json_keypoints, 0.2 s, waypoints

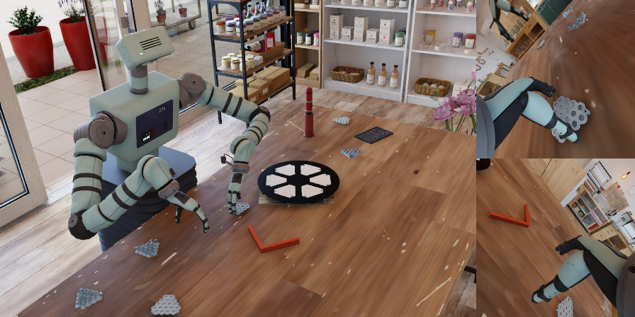R 502 -260 151, 0 1 -100, 99 17 0, 81, tips 12 -10 103, 18 88 105, 3 90 105. L 438 31 29, 1 -2 -100, -37 93 -2, 81, tips 13 9 104, 17 -87 105, 3 -87 105. Base. Camera 1354 -1093 1007, -54 69 -48, 81 59 -7
{"right": {"points": [501.6, -260.7, 270.6, 452.6, -268.7, 150.4, 551.7, -251.4, 150.9], "thumb": [12.3, -10.0, 102.9], "index": [17.7, 88.1, 104.6], "middle": [3.0, 89.6, 104.8]}, "left": {"points": [436.8, 33.2, 148.9, 419.6, 78.1, 28.0, 456.7, -15.4, 29.8], "thumb": [12.6, 8.8, 103.8], "index": [17.4, -87.5, 104.8], "middle": [3.3, -86.7, 104.9]}, "base": [0.0, 0.0, 0.000]}

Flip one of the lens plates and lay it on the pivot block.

{"right": {"points": [501.6, -260.7, 270.8, 452.4, -268.7, 150.5, 551.6, -251.4, 151.0], "thumb": [12.4, -10.1, 102.8], "index": [17.8, 89.5, 103.7], "middle": [3.0, 89.8, 104.8]}, "left": {"points": [438.4, 35.8, 145.1, 421.8, 81.1, 24.2, 457.1, -13.1, 26.0], "thumb": [12.6, 8.8, 104.1], "index": [17.5, -87.4, 105.1], "middle": [3.2, -86.7, 104.9]}}
